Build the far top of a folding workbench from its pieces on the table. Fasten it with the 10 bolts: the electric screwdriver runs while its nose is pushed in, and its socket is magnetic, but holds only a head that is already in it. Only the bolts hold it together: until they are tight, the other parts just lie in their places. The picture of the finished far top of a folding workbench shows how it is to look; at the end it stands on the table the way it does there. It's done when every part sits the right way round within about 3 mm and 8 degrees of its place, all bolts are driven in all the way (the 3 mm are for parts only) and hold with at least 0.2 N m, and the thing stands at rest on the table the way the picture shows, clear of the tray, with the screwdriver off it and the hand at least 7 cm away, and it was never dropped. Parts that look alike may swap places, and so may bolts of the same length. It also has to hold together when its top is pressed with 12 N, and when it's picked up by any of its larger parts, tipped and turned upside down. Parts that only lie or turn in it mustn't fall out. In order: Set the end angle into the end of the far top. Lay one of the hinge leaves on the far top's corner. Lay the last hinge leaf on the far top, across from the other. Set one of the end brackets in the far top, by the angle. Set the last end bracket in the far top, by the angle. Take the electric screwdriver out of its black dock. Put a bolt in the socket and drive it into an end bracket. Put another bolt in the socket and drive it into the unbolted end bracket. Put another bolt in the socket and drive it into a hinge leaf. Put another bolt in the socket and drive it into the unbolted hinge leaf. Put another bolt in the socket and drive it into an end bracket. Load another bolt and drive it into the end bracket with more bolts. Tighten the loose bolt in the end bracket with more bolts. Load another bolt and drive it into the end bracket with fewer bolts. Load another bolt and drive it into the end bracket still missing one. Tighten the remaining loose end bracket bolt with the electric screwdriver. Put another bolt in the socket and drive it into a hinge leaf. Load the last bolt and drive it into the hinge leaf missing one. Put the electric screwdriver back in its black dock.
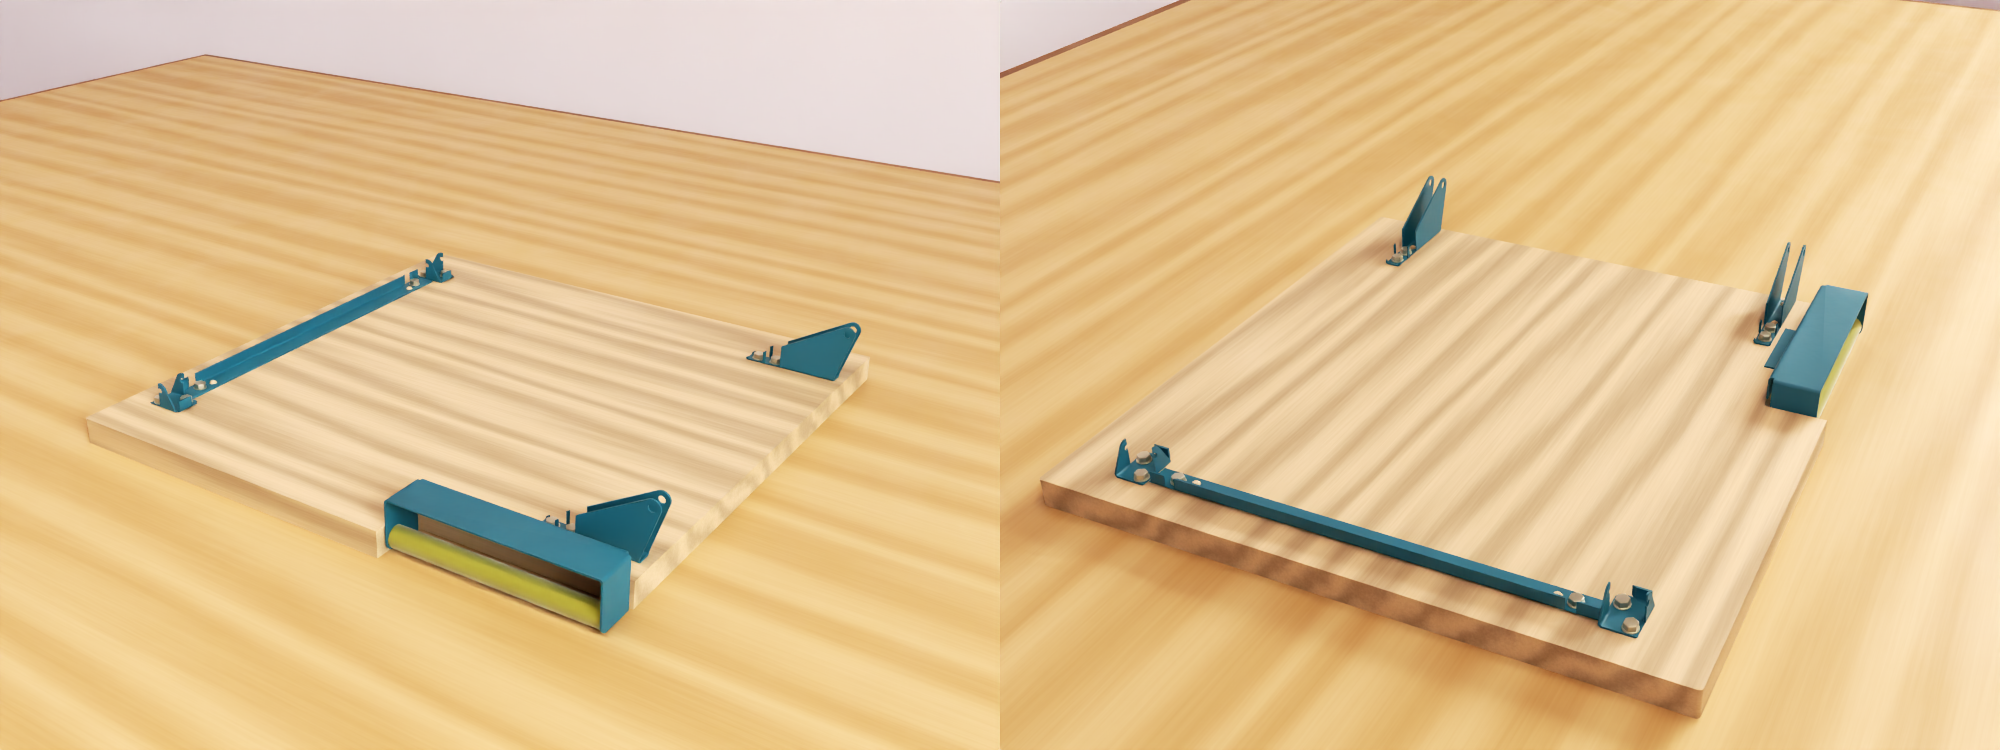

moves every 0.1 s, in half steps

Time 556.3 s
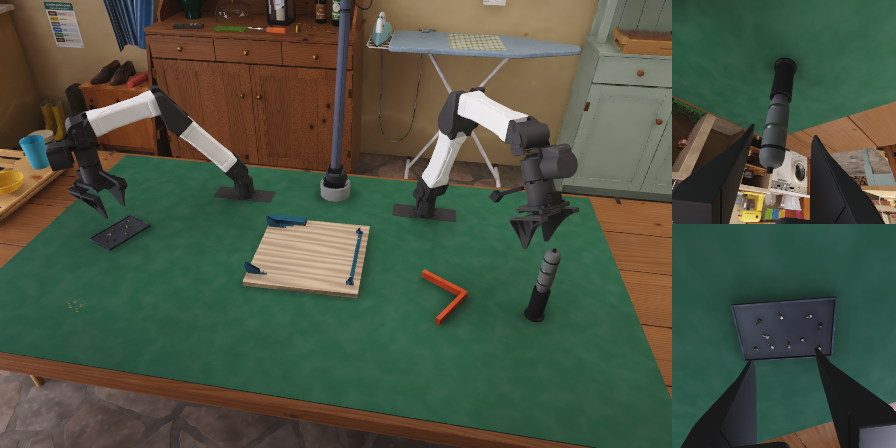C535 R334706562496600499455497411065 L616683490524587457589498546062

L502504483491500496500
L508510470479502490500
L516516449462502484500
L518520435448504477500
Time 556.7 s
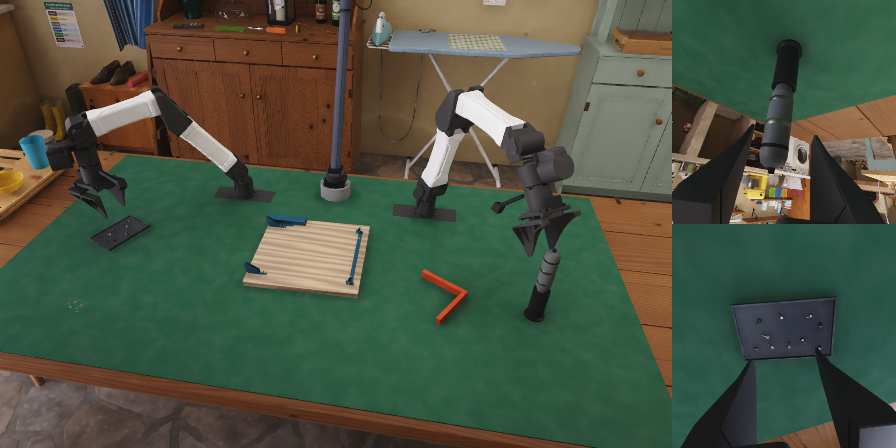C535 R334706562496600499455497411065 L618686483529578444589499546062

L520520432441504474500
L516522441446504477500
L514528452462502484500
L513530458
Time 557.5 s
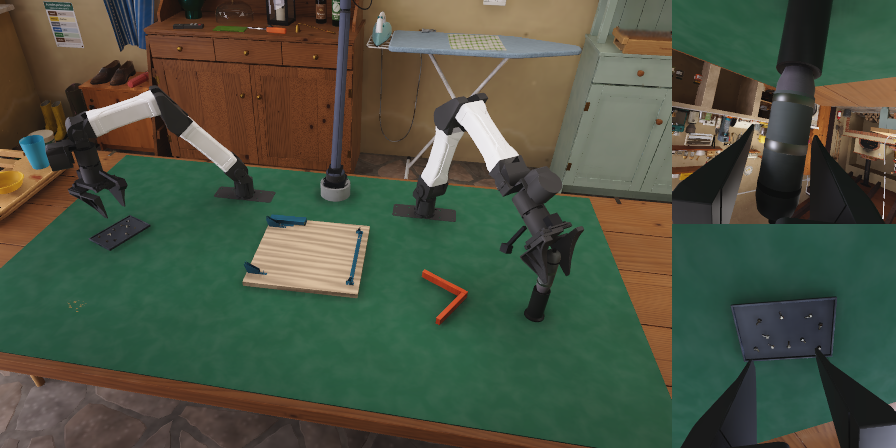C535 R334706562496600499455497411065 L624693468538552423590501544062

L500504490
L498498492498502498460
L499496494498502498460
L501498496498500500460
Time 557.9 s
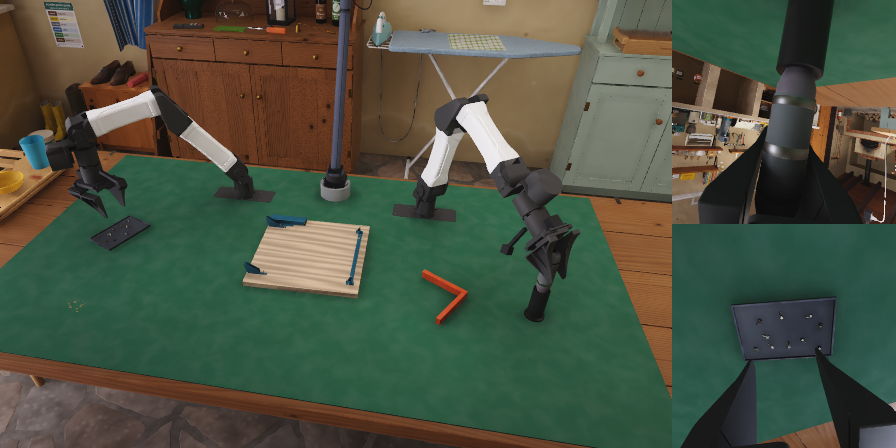C535 R334706562496600499455497411065 L624693468538552423590501544035

L499500496500500500490
L495500495500500500490
L499500496498500500490
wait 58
R500496502500500500493
R495504497500492500500 L501484494496500499500
R490514490500480500482 L504466489489500496500
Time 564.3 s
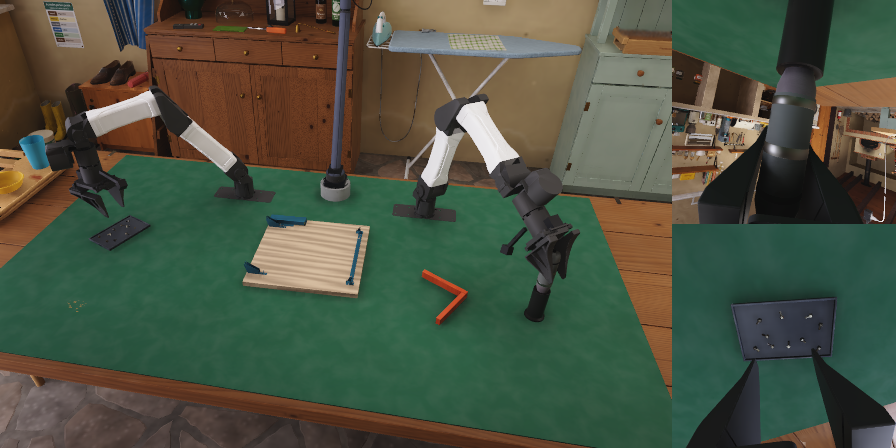C535 R334707561496600499458497409047 L625693468538552423590500545035

R477528489502462500500 L506450482484500493500
R470542484504444499482 L505438478480500492500
R465552481504434499500 L509428477480500492500
R465554481504432499492 L507420478
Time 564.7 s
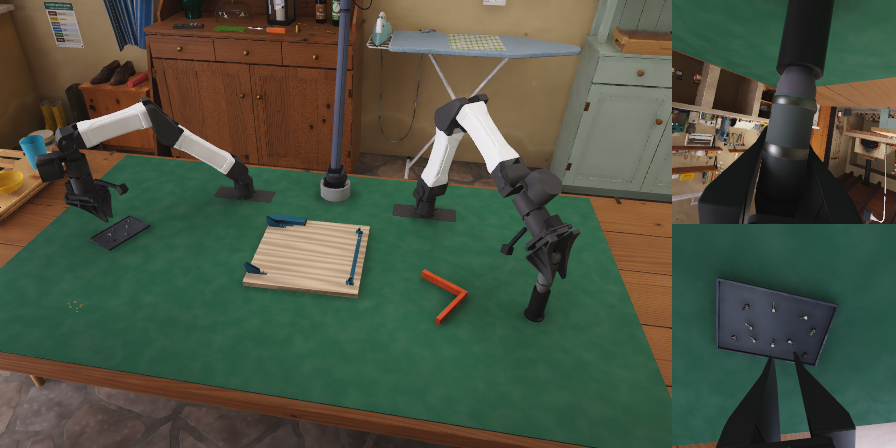C535 R329713559496600499488498401014 L624693468538552423590500544035

R470546486502442500500 L505406478
R477536491502456500500 L510394479477500491500
R487522497502474500500 L508376480
L505364478
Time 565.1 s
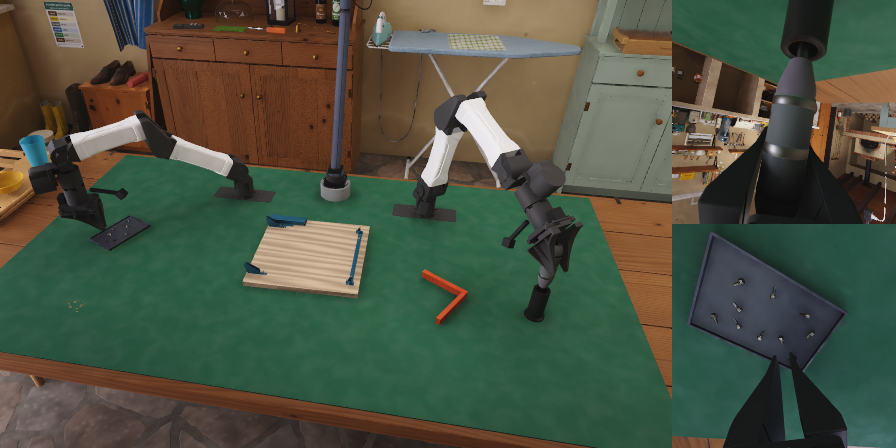C535 R324719557495600498512499401014 L624686468538552423590500544035

L508356480
L506354480480500492500
L502350483
L498346482
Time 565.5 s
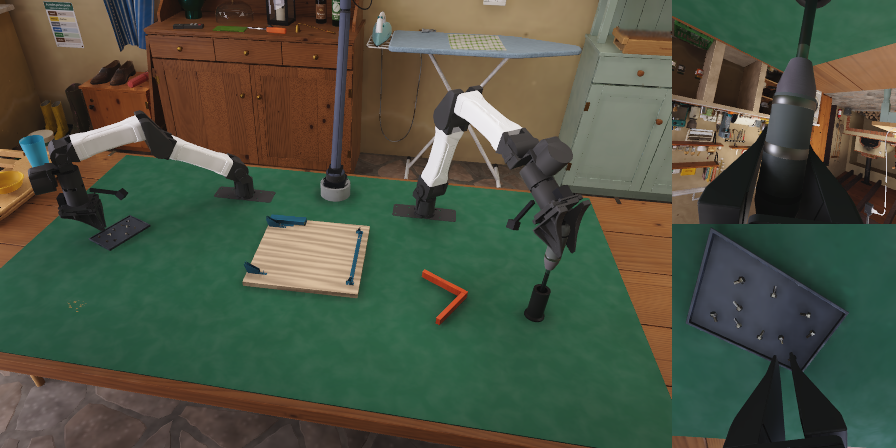C535 R324719557495600498513499401014 L624672467538552423590500544035

L478362476480504492500
L450382470482508494500
L419404467483512496500
L394416466481514496500
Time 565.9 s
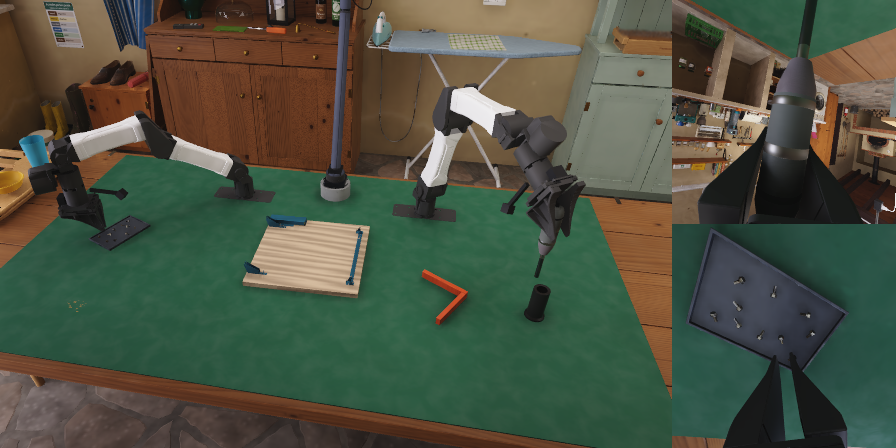C535 R324719557495600498513499401014 L614661465534551421592501540035

L380426467481516496500
L375426472479518496500
L373420479477518499500
L372418485477518499500
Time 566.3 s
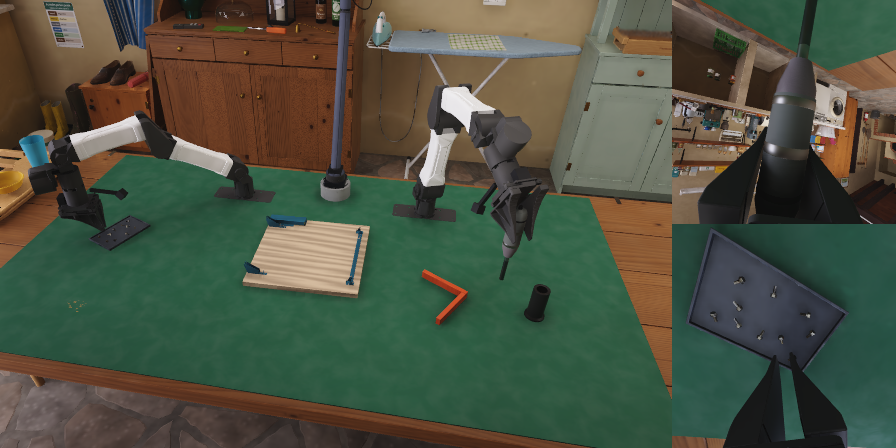C535 R324719557495600498513499401014 L593660462525552419595502530035

L371424491479518498500
L372428495479518498500
L373430499480516500500
L374430505478516503500
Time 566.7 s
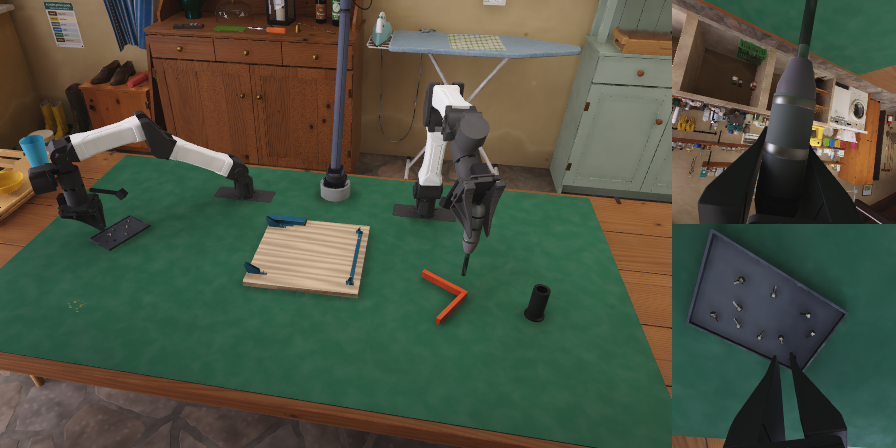C535 R324719557495600498513499401014 L570658463515553417598501519035

L373428511478516503500
L375426517479518505500
L376430523480518504500
L375432527480518504500
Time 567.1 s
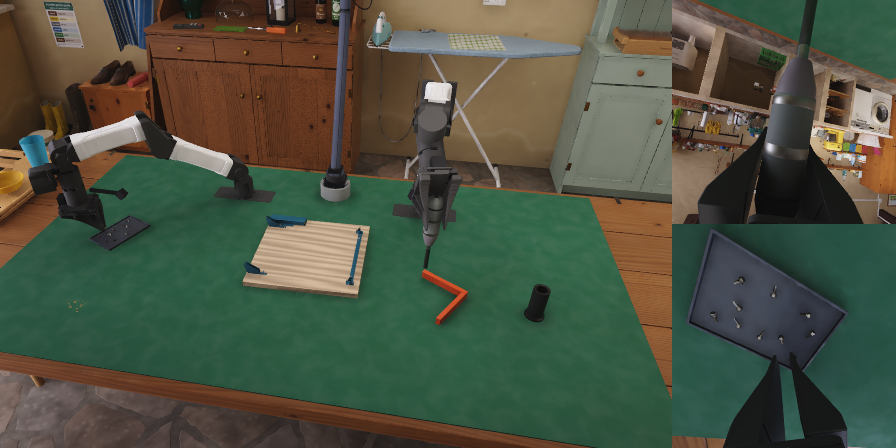C535 R324719557495600498513499401014 L549656467505553416600502508035

L376432533481518506500
L378432541479518509500
L379430547479518509500
L383430554479518509500
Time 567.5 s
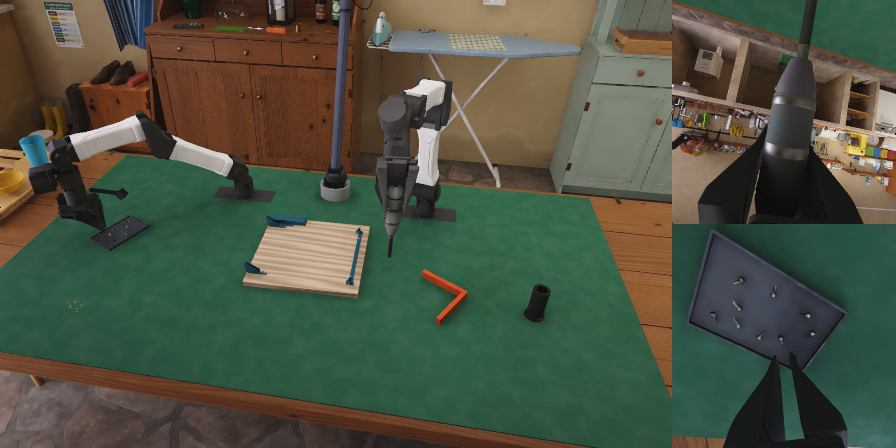C535 R324719557495600498513499401014 L528654476495553415600502496035

L386434560481518508500
L389434565482518510500
L395436570482518512500
L400436575484518512500
